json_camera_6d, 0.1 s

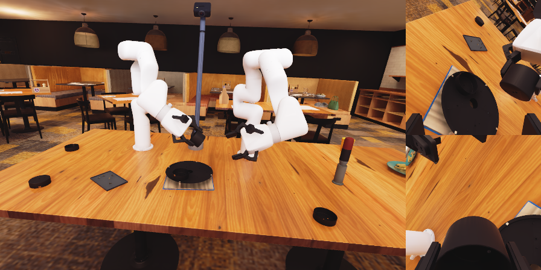R -38 6 888, 79 60 14, -53 77 -36, 61. L 116 44 805, -94 30 17, -18 -85 50, 89. Camera 488, 4 -95 -30
{"right": {"position": [-0.038, 0.006, 0.888], "rotation": [0.327, -0.211, -0.921, -0.526, 0.769, -0.363], "gripper": 0.061}, "left": {"position": [0.116, 0.044, 0.805], "rotation": [-0.291, -0.440, -0.850, -0.181, -0.847, 0.500], "gripper": 0.089}}

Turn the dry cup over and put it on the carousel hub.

{"right": {"position": [-0.033, 0.022, 0.915], "rotation": [0.565, -0.267, -0.781, -0.535, 0.602, -0.593], "gripper": 0.051}, "left": {"position": [0.165, 0.062, 0.786], "rotation": [-0.289, -0.117, -0.950, -0.406, -0.884, 0.233], "gripper": 0.089}}
